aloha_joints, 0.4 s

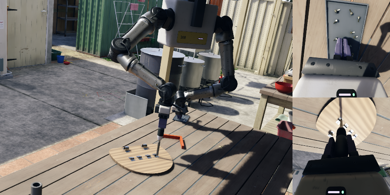R joints 50 51 -82 91 64 -68 -18, 477 -329 196, 1 0 -100, 87 -49 1, 31. L joints 20 13 -119 91 37 -82 62, -21 76 22, -32 33 -89, 73 69 0, 2. Torso joints 570. Base. Camera 1803 -1072 801, -86 41 -30, 39 91 13
[0.343, 0.225, -2.071, 1.585, 0.650, -1.436, 1.079, 0.02, 0.870, 0.899, -1.423, 1.585, 1.109, -1.180, -0.315, 0.33, 0.570, 0.000, 0.000, 0.000]

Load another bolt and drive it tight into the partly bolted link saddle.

[0.343, 0.224, -2.071, 1.579, 0.649, -1.433, 1.077, 0.03, 0.875, 0.902, -1.420, 1.591, 1.113, -1.188, -0.315, 0.00, 0.570, 0.000, 0.000, 0.000]
